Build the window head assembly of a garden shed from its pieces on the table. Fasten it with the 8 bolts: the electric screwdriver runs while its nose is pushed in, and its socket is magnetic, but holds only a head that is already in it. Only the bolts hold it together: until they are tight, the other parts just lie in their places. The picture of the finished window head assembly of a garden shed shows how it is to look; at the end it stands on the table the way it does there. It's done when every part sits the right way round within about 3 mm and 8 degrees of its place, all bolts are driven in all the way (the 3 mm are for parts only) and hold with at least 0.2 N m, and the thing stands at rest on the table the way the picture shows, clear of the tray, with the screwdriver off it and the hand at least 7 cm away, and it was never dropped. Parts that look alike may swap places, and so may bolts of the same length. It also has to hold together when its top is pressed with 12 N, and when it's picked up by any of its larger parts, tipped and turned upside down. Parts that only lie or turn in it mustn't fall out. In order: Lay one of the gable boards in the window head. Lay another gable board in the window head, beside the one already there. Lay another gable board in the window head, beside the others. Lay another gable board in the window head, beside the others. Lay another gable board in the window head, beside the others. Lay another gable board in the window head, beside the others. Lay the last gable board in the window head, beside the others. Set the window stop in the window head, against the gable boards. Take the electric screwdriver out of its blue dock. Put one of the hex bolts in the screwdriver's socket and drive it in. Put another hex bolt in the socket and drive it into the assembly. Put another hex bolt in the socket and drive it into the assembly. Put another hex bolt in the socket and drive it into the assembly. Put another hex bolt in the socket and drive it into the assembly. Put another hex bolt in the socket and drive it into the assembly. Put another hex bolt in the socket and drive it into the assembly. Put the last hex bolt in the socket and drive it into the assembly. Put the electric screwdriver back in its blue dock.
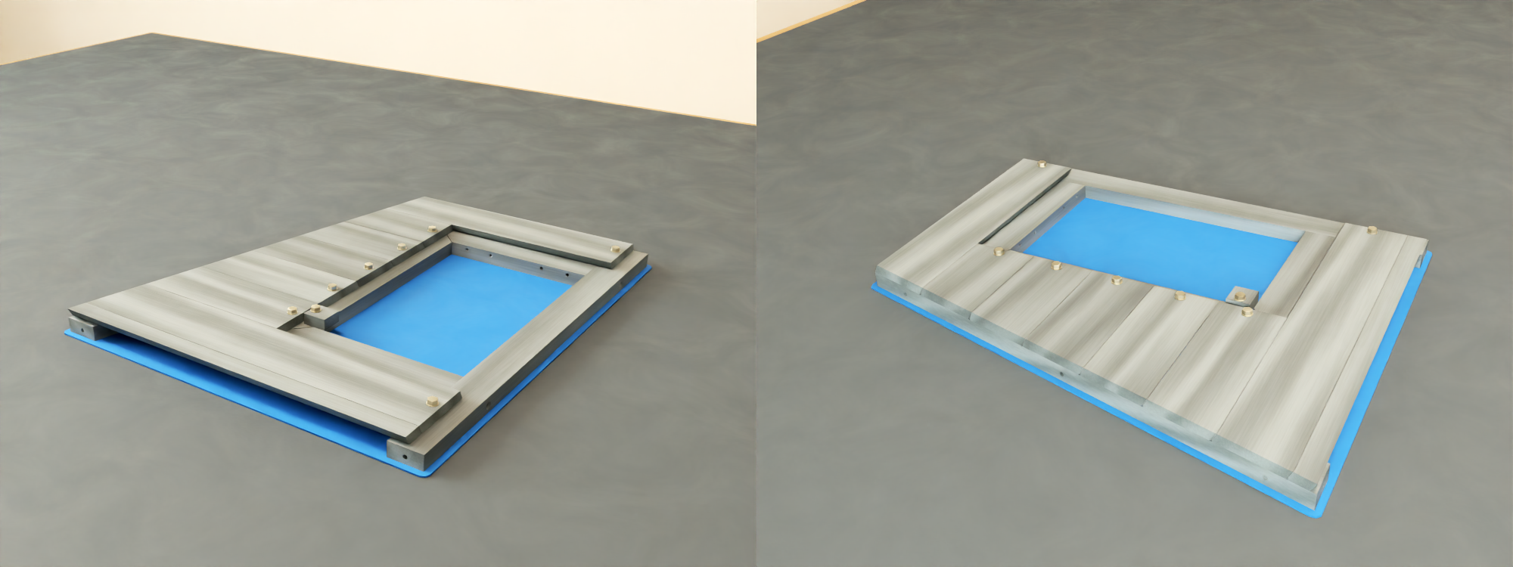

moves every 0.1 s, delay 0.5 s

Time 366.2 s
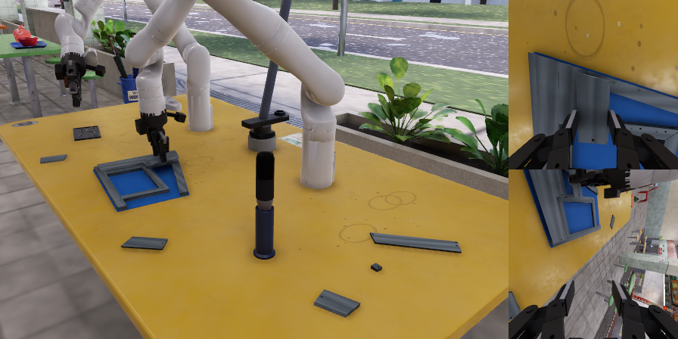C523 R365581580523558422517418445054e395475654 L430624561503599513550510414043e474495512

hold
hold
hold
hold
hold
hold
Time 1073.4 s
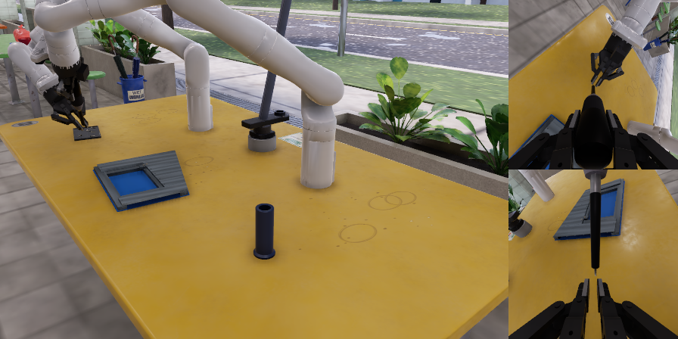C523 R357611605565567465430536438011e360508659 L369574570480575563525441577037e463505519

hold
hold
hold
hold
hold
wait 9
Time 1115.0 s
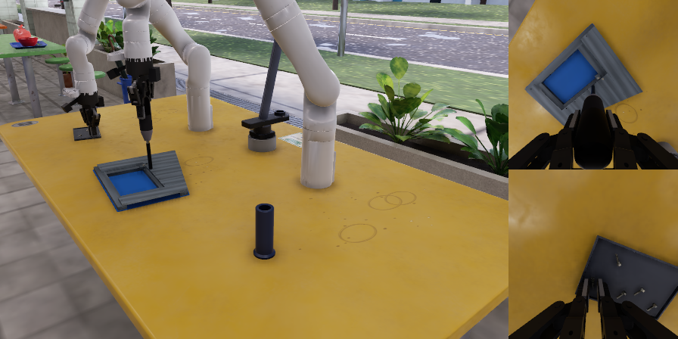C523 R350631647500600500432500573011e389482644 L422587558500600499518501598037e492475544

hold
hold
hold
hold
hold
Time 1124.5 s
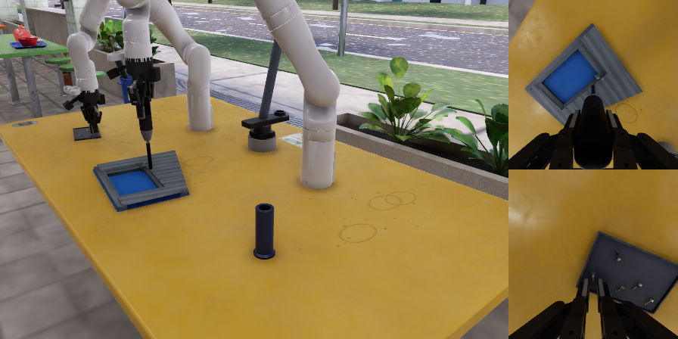C523 R350629648500600500430500571011e390481645 L422587558500600499518501598037e492475544

R500503500
R500503500
hold
R500502499
R500502499500499500503
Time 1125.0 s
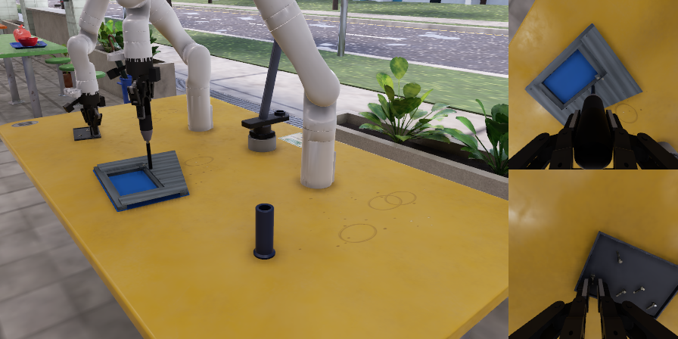C523 R350631648500600500429500571011e388482645 L422587558500600499518501598037e492475545

R500502499500499500497
R501502499500500500500
R501502499500500500495
hold
hold
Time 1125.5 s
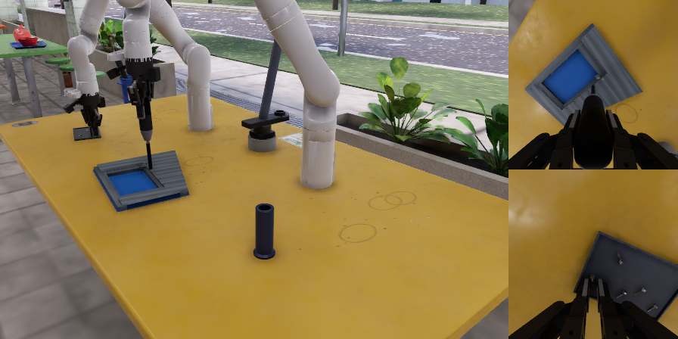C523 R350632648500600500429500571011e388482645 L422587558500600499518501598037e492475545

R499502501500501500497
hold
hold
R500502501501500500507
hold
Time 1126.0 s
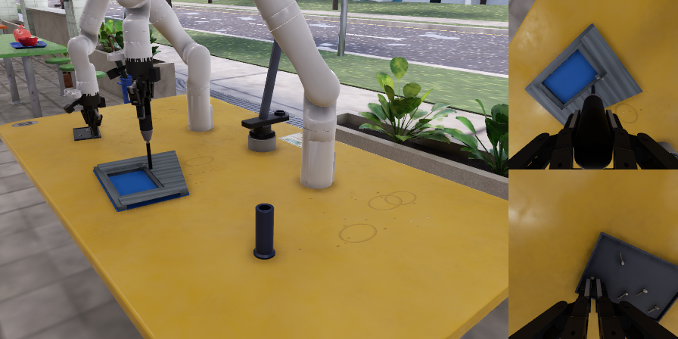C523 R350632648499600500429500570007e388482645 L422587558500600499518501598037e492475545

hold
R500501501500500500490
hold
hold
hold
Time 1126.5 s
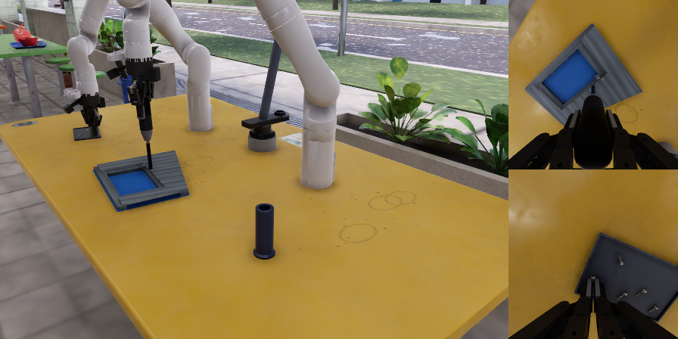C523 R350632648500600500429499571002e388483644 L422587558500600499518501598037e492475545

hold
hold
hold
hold
hold
hold
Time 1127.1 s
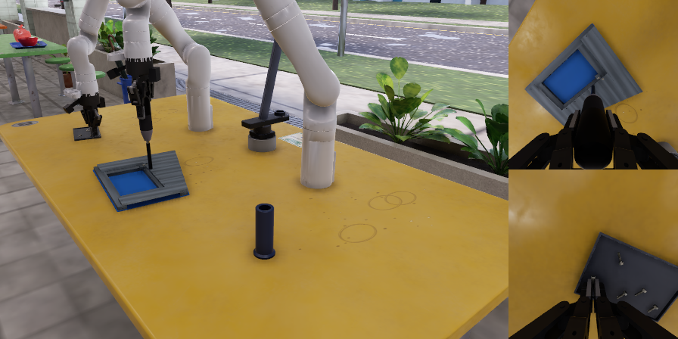C523 R350632648500600500429499571002e388483644 L422587558500600499518501598037e492475544

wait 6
R500498501
R501491500500499500500
R501483495498496498500
R502479487496488493500
R503479479493480489500
R505484472490475487500e487506512
R506489469487472486500
R507491467485471486500
R505490467483472487500
R505490467481473488500
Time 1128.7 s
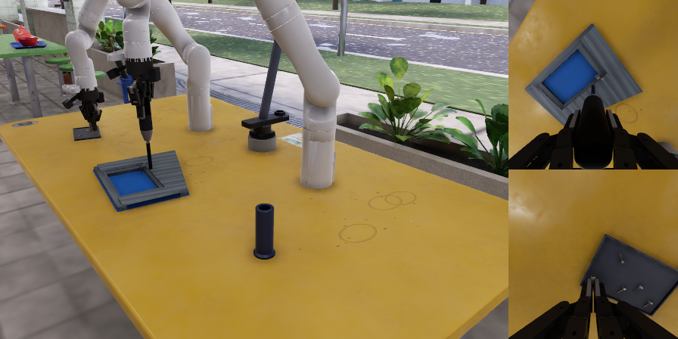C523 R351625644506600497421507561002e390480648 L422587558500600499518501598037e492475544

R506490468479473488500
R506490468478474489500
R506491469477476490500
R505492471478480491500
R503493475480483493500
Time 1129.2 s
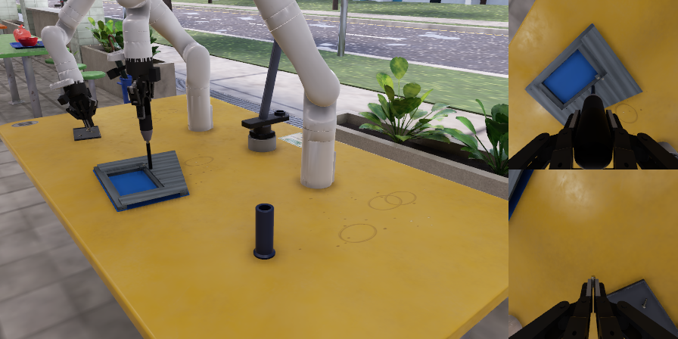C523 R354618627533593482407535510002e378488655 L422587558500600499518501598037e492475544

R503494479483487495500
R502495485487491496500
R502497490491494497500
R501498494495496499500
hold
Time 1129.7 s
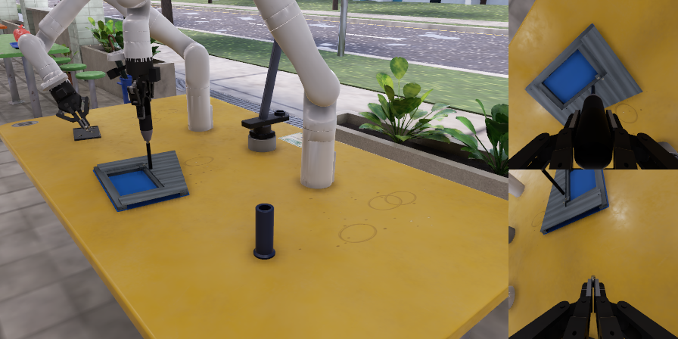C523 R356613611558576469421542456002e363503661 L422587558500600499518501598037e492475544

R500500499499500500500
hold
hold
hold
hold
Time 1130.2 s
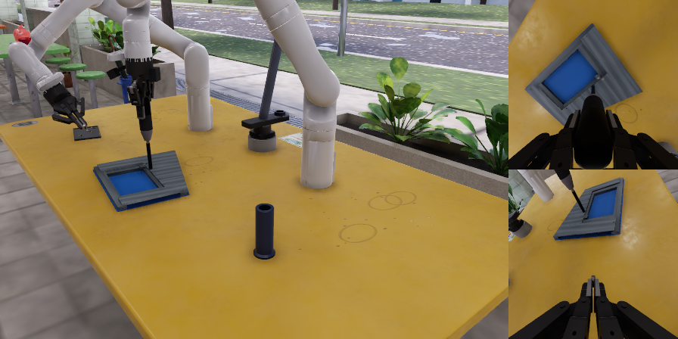C523 R357611605565567465430536438002e359508662 L422587558500600499518501598037e492475544

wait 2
L500504499
L500500499
L500499499
L500499499
L500500499
hold
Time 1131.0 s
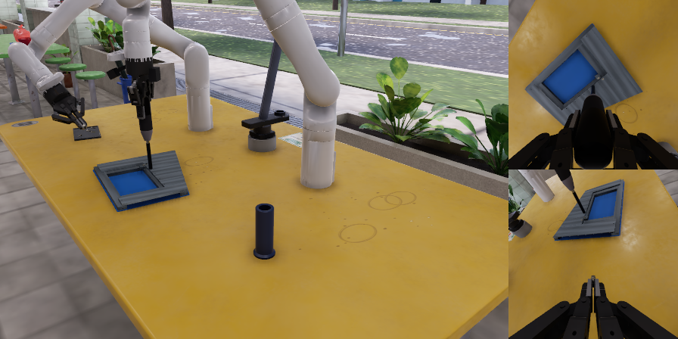C523 R357611605565567465430536438002e359509662 L422587558500600499518501598037e492475544

hold
hold
hold
hold
hold
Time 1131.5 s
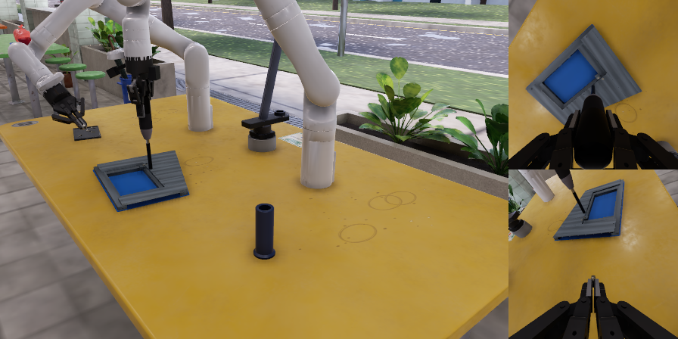C523 R357611605565567465430536438002e359508662 L422586558500600499518501598037e492474544

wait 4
L500502500
L500503500
L500504500
hold
L500504499
L500504499
L500504500
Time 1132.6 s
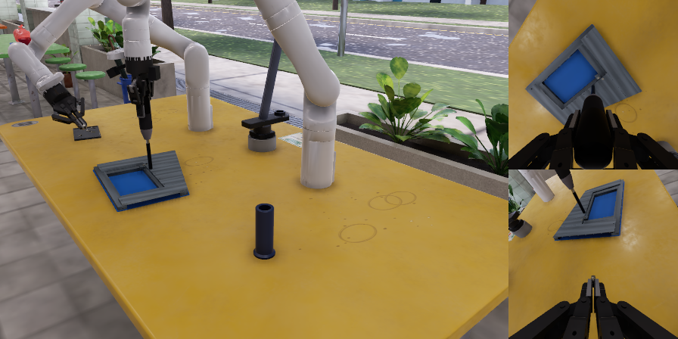C523 R357611605565567465430536438002e359508662 L422586558500600499518501598037e492474544

L500505500
hold
hold
hold
hold
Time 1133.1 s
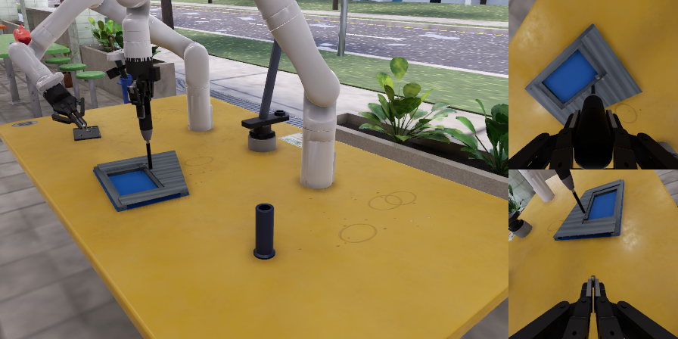C523 R357611605565567465430536438002e359508662 L422586558500600500518501598037e492474544

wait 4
Le498501495
hold
L500505499
hold
L500503499
L500500499
L500497499
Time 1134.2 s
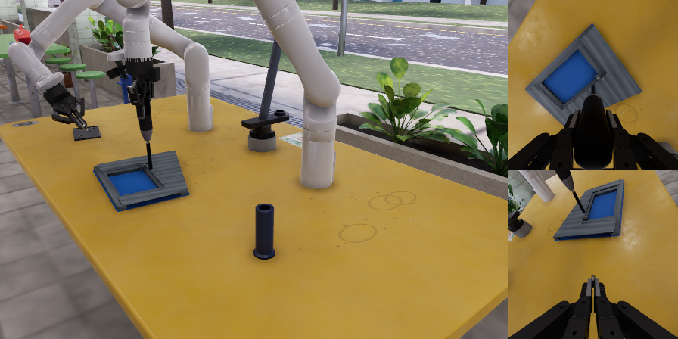C523 R357611605565567465430536438002e359508662 L422587558500600499518501598037e492475543

L500496499500499500500
L500496499499498500500
L500495500499498500500
L500494500499498500500
L500493500499498500500
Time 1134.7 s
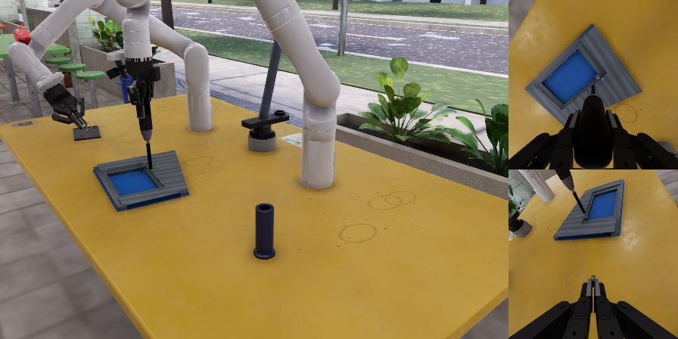C523 R357611605565567465430536438002e359508662 L422586558500600499518501598037e492475543

L500494501
L500495501500499500500
L499493499
L500492500
L500493501
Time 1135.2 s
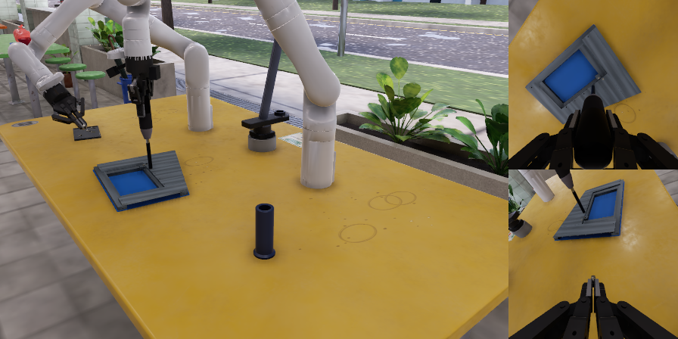C523 R357611605565567465430536438002e359508662 L422585558499600499515501599037e493474543

hold
L500498500
hold
hold
hold
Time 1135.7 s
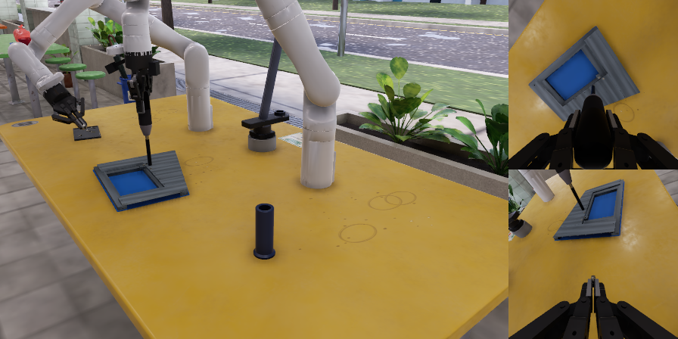C523 R357611605565567465430536438002e359508662 L422582558500600499514501599037e494474543

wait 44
L500498500
L499492500
L496484501502498501500
L485482502506491502500
L472486503511483502500
L461491504516477501500
L456491505519474501500
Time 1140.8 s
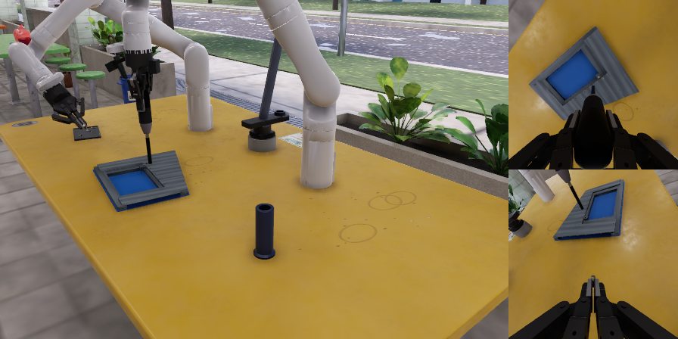C523 R357611605565567465430536438002e359508662 L422581558500600499514501599037e494473543

L453492506521473500500
L452492507522473499500
L452493507522474497500
L452492506522474495500
L454493506522476493500
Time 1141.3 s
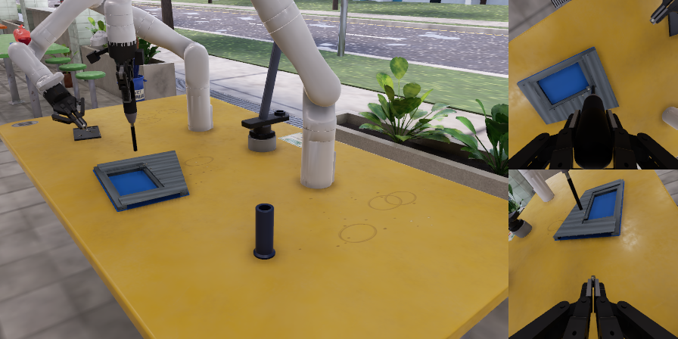C523 R357611605565567465430536438002e359508662 L407573560494598520482479596037e487478537

L457493506522478493500
L464500509518483494500
L473507513513489496500
L484511514507494497500
L492510511
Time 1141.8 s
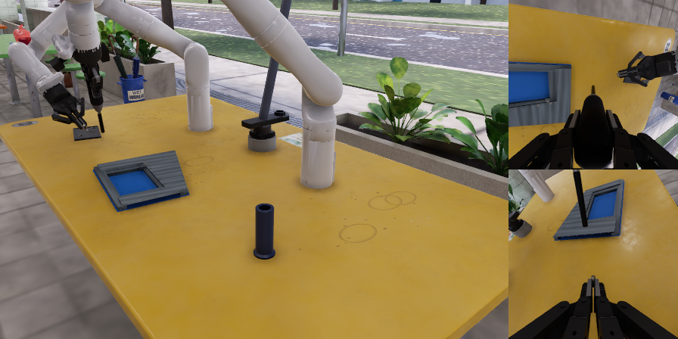C523 R357611605565567465430536438002e359508662 L382570564485585551440451563037e471493527

L497504507
L500502503
hold
hold
L500498500
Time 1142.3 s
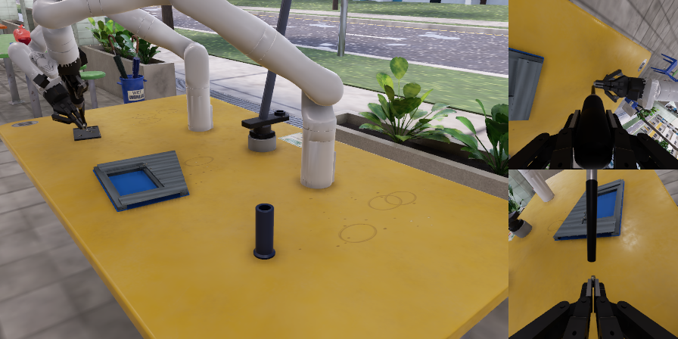C523 R357611605565567465430536438002e359508662 L369573569481575563426447540037e462505524

hold
L500499500501500501500
L500499500
hold
hold
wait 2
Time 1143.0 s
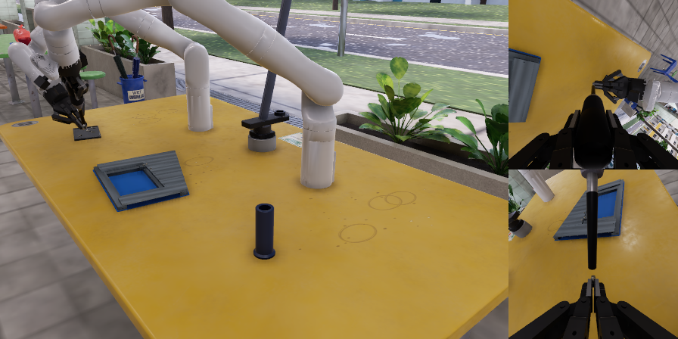C523 R357611605565567465430536438002e359509662 L369574570481575563426447540037e462505524

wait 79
L500501500
L499503501
L499504502
L499503503
R499499500 L499502503
L500502502
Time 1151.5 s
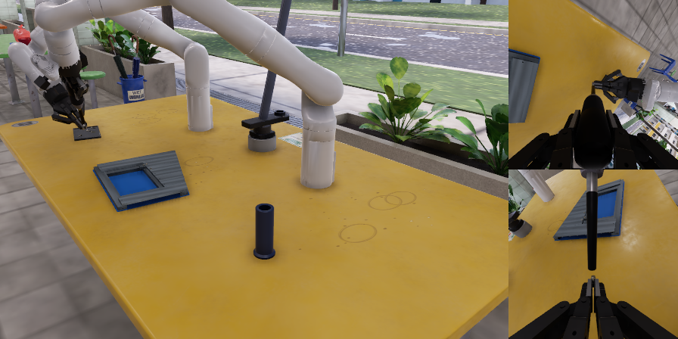C523 R357611605565567465430536438002e359508662 L369574570480574564426446540037e462504524

L500502502
L499501501
L499500502
R501500500 L500501502
L500501502
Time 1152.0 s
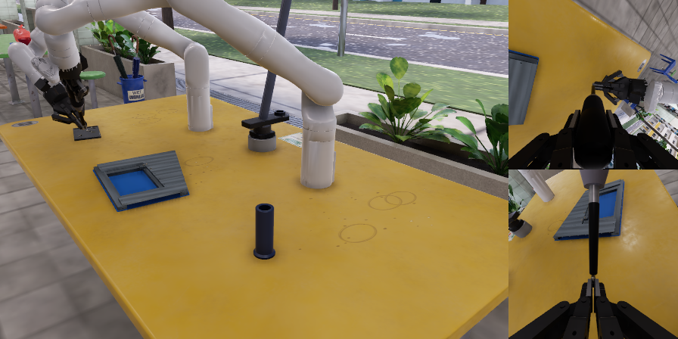C523 R357611605565567465430536438002e359508662 L368576571480574564426446540037e462505524

hold
hold
hold
hold
hold
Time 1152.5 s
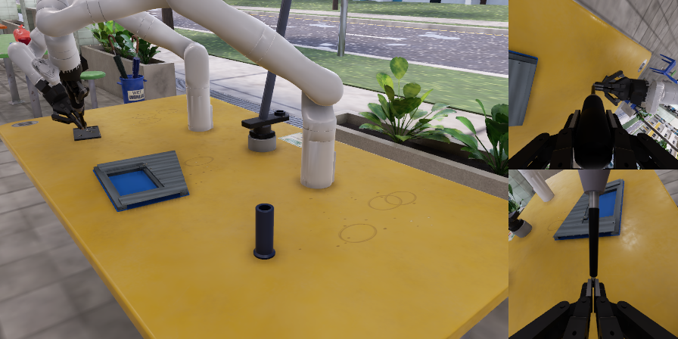C523 R357611606565567465430536438002e359509663 L368577572480574564426446540037e462505524

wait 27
L499500502
L499499503
L499498504
L499498504
hold
R500499499 L499499502
L499499502500504503500
L500500501499510508500
L501501501498513512500
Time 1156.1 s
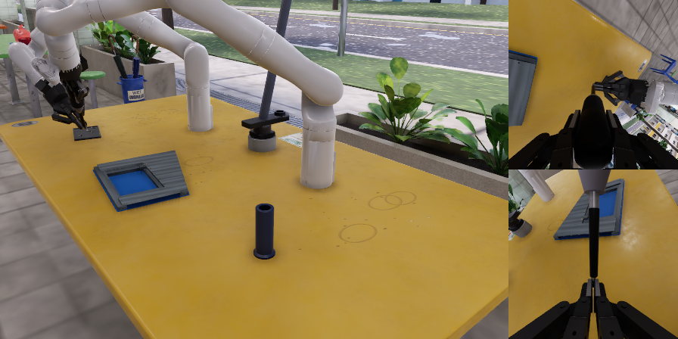C523 R357611606565567465430536438002e359508662 L368576573480575563426446540037e461506525

L501502500498514513500
L500501501497515513500
L500501501496515512500
L500501501497515512500
L500502501497515513500
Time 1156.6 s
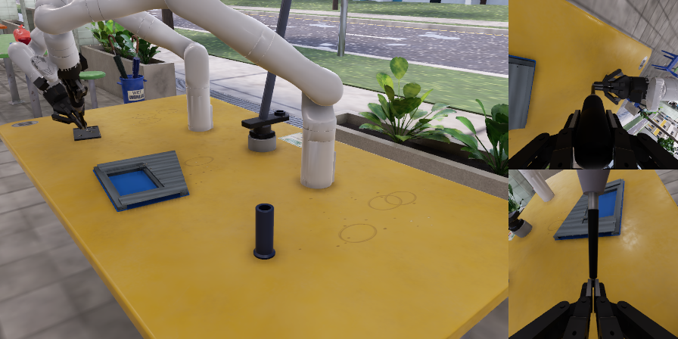C523 R357611606565567465430536438002e359508663 L368576573481575563432443546037e461506525

L500502501497514513500
L500501501496514512500
L500500501496515512500
L500501501496515513500
L500501500497514512500
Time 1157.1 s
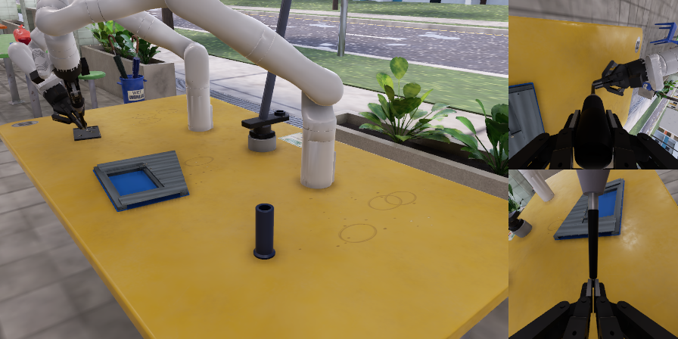C523 R357611606565567465430536438002e359508662 L368576573480574564465434566037e461506522

L500500500497514512500
L500501501496514512500
L500500501496514512500
L500500501497509508500
L500500500500502501500
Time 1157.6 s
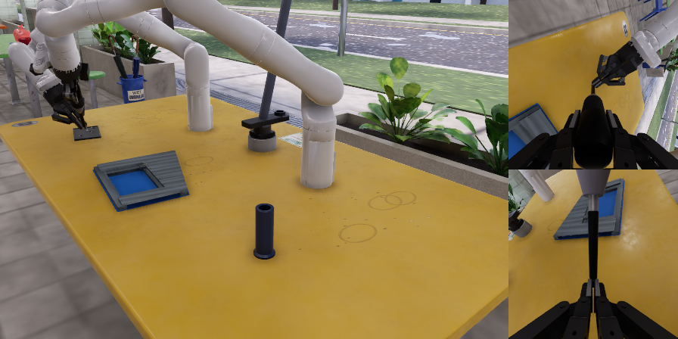C523 R357611606565567465430536438001e359508662 L368577573480574564501434575037e461507520

L499500500501498498500
hold
hold
hold
hold
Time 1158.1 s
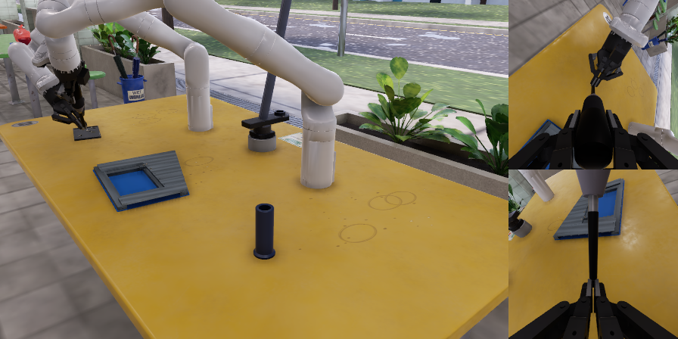C523 R357611605565567465430536438002e359508662 L368577573480573565528441576037e461508519

hold
hold
hold
hold
hold
L500500501
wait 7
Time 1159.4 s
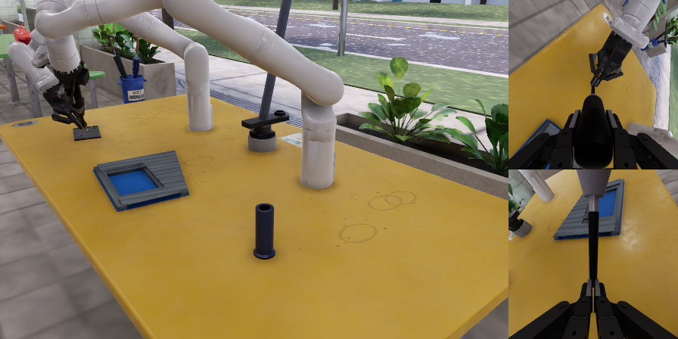C523 R357611606565567465430536438002e359508662 L368577573480573565526440576037e461508519

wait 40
R500500499500500500514
R500500499500500500505
hold
L499496499500499500500
hold
hold
hold
hold
R500499501 L500498499
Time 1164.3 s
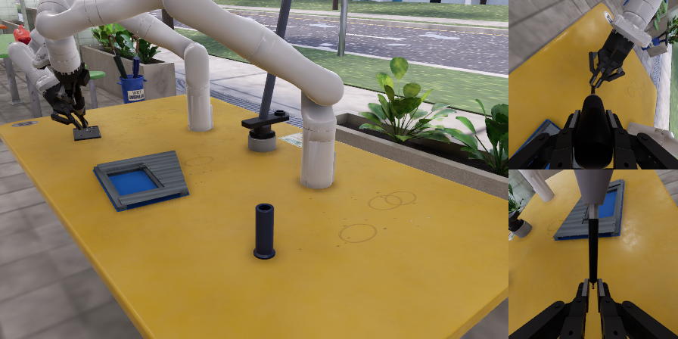C523 R357611605565567465430536438012e359508662 L368577573480574564525440576037e461508519

R496495503 L502493495
R490490506501501500500 L505488490499500500500
R484487514505504500500 L513485484496500499500
R482489522511509500500 L524488483493500498500
R486496529517515501500 L536494483489500497500
R492503532522520502500e518476496 L544498483486500496500
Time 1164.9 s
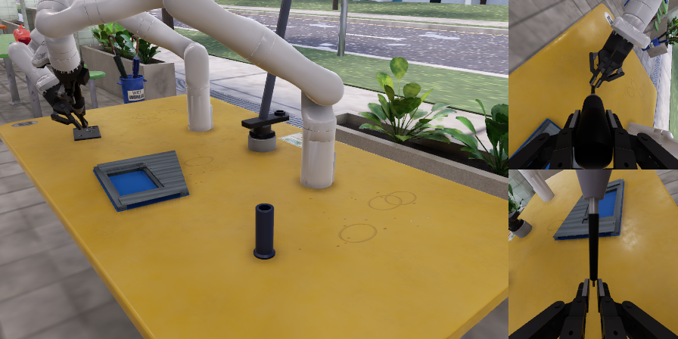C523 R357610606565567465430536438011e359508663 L368576573480574565525440576037e462507519

R496508533523523502500 L547501485484500494500
R496508532522524503500 L548502485484501494500
R496508534522524503500 L547501484484501495500
R496507533521525504500 L547501483483500495500
R495508534520526505500 L547501485483500494500
